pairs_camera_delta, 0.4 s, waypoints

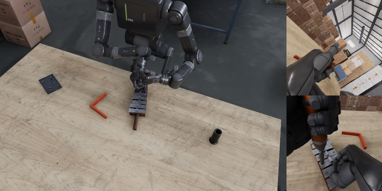R -10 -41 1366, 30 86 42, -79 47 -39, 0, tips 18 40 106, 19 50 107, 7 45 64, -10 42 57, -21 41 52. L -29 -151 1238, -77 -60 22, 60 -55 58, 0, tips 67 -95 79, 22 -32 70, 5 -30 61, -11 -29 58, -29 -50 72. Base. Camera 1083, 1 -64 -77

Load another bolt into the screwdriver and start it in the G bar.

R: position x=+0 y=+0 z=+0 grip=+1 thumb thumb_x=+0 thumb_y=+3 thumb_z=-2 index index_x=+0 index_y=-2 index_z=-1 middle middle_x=+0 middle_y=+0 middle_z=+0 ring ring_x=+0 ring_y=-1 ring_z=+0 little little_x=+0 little_y=-1 little_z=+0 | L: position x=+1 y=+3 z=+3 rotation rx=-0.2 ry=+0.2 rz=-0.1 thumb thumb_x=-2 thumb_y=-1 thumb_z=+1 index index_x=+1 index_y=-3 index_z=-6 middle middle_x=+0 middle_y=-3 middle_z=-3 ring ring_x=+0 ring_y=-2 ring_z=-3 little little_x=+0 little_y=+0 little_z=+0 | base forward=+0 left=+0 turn_left=+0.0
